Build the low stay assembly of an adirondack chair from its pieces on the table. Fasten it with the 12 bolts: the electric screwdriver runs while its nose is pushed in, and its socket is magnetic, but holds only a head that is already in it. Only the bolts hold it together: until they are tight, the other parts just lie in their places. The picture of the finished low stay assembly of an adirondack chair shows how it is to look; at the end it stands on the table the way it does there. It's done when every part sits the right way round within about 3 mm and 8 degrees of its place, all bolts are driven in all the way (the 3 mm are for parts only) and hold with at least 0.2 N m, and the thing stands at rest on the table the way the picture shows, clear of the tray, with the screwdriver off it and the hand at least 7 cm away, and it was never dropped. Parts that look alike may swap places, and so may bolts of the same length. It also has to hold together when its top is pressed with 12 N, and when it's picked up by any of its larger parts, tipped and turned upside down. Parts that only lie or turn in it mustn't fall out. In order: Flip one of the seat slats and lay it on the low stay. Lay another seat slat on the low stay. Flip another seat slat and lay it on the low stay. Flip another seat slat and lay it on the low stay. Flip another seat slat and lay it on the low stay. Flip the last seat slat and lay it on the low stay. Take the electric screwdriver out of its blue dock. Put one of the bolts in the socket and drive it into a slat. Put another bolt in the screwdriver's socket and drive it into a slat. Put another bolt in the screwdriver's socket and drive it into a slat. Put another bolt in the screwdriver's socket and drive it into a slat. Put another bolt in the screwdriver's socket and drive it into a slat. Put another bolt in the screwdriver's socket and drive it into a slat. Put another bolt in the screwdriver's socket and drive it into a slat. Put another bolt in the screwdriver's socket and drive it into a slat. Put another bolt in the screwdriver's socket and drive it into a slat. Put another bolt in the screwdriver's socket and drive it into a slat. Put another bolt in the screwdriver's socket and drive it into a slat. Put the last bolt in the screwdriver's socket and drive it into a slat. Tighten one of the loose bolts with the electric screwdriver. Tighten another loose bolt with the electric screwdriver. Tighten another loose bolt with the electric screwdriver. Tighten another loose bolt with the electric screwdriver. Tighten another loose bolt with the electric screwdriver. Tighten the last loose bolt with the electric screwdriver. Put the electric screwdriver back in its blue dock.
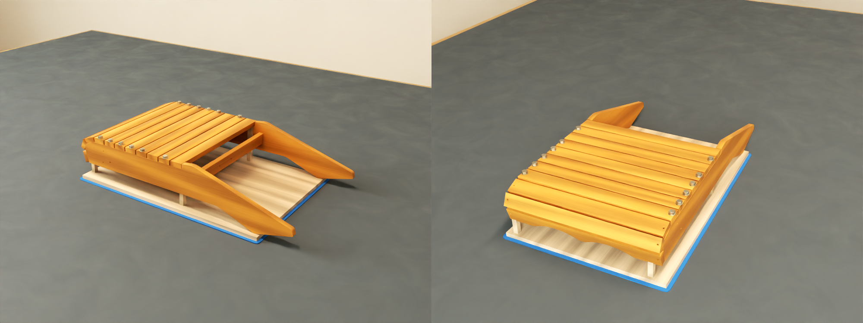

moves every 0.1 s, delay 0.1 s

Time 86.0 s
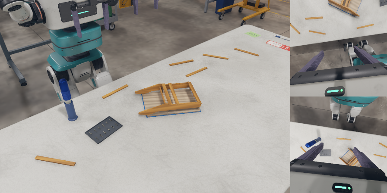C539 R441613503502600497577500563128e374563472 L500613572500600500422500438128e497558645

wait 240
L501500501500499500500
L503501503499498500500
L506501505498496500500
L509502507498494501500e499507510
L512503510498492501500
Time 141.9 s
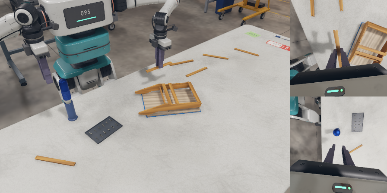C539 R408638438498600497562499422029e343601435 L521675530501600500560500420016e540600601

L501500505 B533501519
R495498502499501499500 L498499498500501500500 B516500509
R488499501499503499500 L497499491500502499500
R486499501500503499500 L496498490500503499500
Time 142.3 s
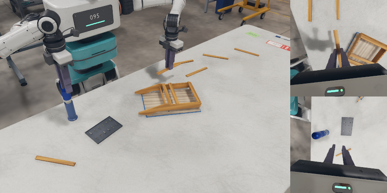C539 R422639428497600498566500425029e352601425 L530675526499600501564501423016e544600598

R491499500500502500500 L498499493
R497500500 L500501495500501500500
hold
hold
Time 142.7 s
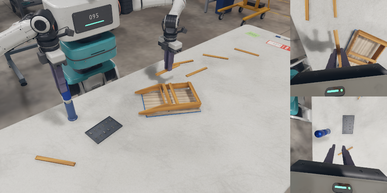C539 R418638429497600497564500423029e350601427 L529675523500600501562501421016e545600595

hold
hold
hold
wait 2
R500494499 L500501495500496500500
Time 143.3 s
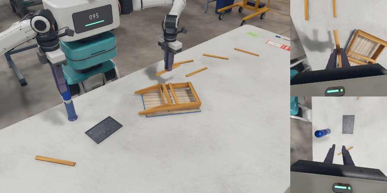C539 R418638429497600497564500423029e350601427 L529675523500600501562501421016e545600595

R499486498500501500500e501489500 L500503488500490500500
R498494493500505500500e494487503 L500504480500483500500
R495513485500511500500e487494506 L500504473500477500500
R493529478500515500500 L500503469500474500500
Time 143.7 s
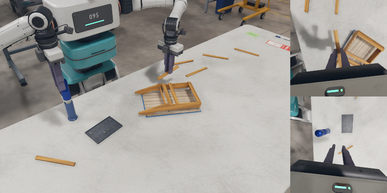C539 R417637427497600497560500420029e349598427 L528677517500600501576501435016e546600590

R493537475500516500500 L501502467500473500500e502497467
R492540474500516500500 L501504468500473500500
R491540473499517500500 L502503468499473499500
R492540474499517500500 L501503470499474499500
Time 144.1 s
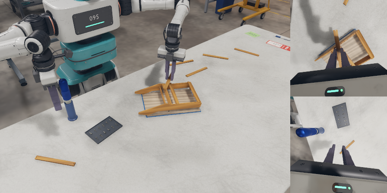C539 R413655414496600499535500406029e342603430 L529678500500600502597501476016e547600572

R495540476499516499500e494507503 L500504472499477500500
R495540476499517499500 L500504476500481500500
R495540475499517500500 L500502481500484500500
R495541475499516500500 L500501486499488500500
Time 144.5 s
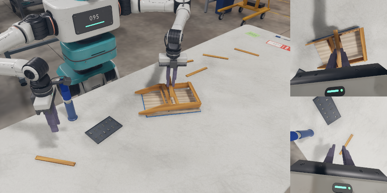C539 R411673403496600500510500400029e341607430 L529679489499600502600501507016e546601561

R494540475499516499500 L500501490499492500500
R494535477499515499500 L500501495
R495529481499512500500 L500500498500499499500
R496522487500509500500
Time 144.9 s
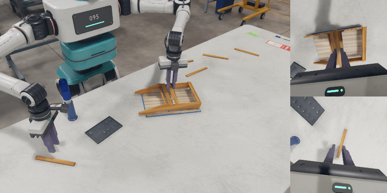C539 R408689393496600500488500401029e343612430 L529680486499600502599500514016e545601559

R497516491500506500500 L500500500500500500500
R499509495499503500500
hold
R500500500
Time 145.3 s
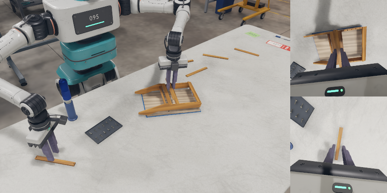C539 R407693391495600500482500402029e344613429 L529680486499600502599500514016e545601559

hold
hold
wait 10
L499506499499500500500
L499513498
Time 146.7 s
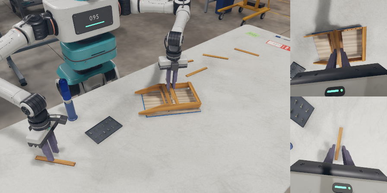C539 R407693391496600500482499402029e344613430 L529680486499600501599500514016e545601559

L499514498499500499500
L500511498
L500507500
L500505500
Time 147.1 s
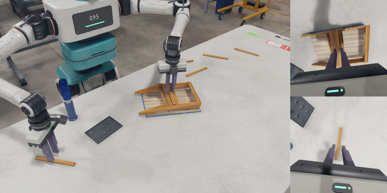C539 R407693391496600500482499402029e344613430 L529686485500600500599500514016e545604558

hold
L500501500
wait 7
L500500499
hold
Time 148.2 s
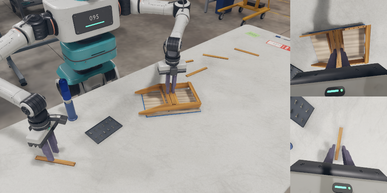C539 R407693391496600500482499402029e344613430 L529687485500600500599500514016e545604558

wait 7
L500500500500500500506
hold
hold
hold
hold
